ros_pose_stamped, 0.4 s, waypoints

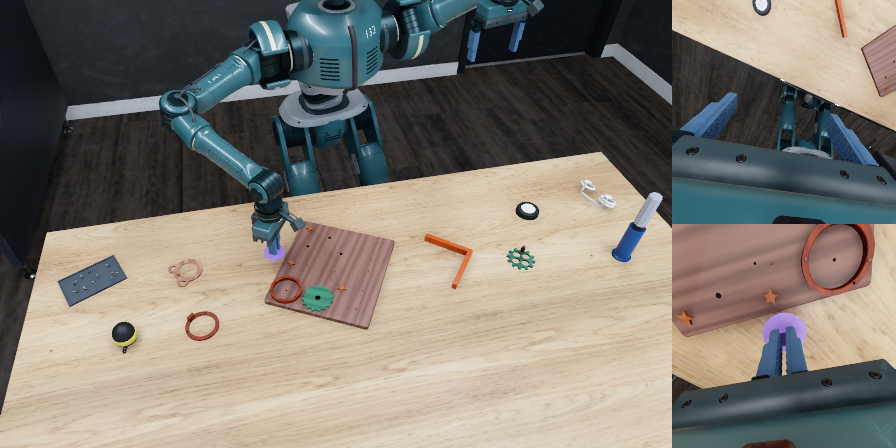R 474 -365 68, -1 0 -100, 73 -69 0, 7. L 413 246 447, 0 0 -100, 0 -100 0, 110. Base. Camera 1339 -556 1044, -64 27 -72, 39 92 -1
right_pose: {position: {x: 0.4740, y: -0.3646, z: 0.0676}, orientation: {x: 0.919, y: 0.395, z: -0.004, w: 0.000}}
right_gripper: {position: 0.0068}
left_pose: {position: {x: 0.4132, y: 0.2457, z: 0.4473}, orientation: {x: -1.000, y: 0.000, z: 0.000, w: 0.001}}
left_gripper: {position: 0.1100}
base: {forward: 0.0000, left: 0.0000, turn_left: 0.000}

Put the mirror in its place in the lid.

right_pose: {position: {x: 0.5184, y: -0.2052, z: 0.0702}, orientation: {x: 0.911, y: 0.413, z: -0.003, w: -0.001}}
right_gripper: {position: 0.0000}
left_pose: {position: {x: 0.4132, y: 0.2459, z: 0.4469}, orientation: {x: -1.000, y: 0.000, z: 0.000, w: 0.001}}
base: {forward: 0.0000, left: -0.0003, turn_left: 0.000}
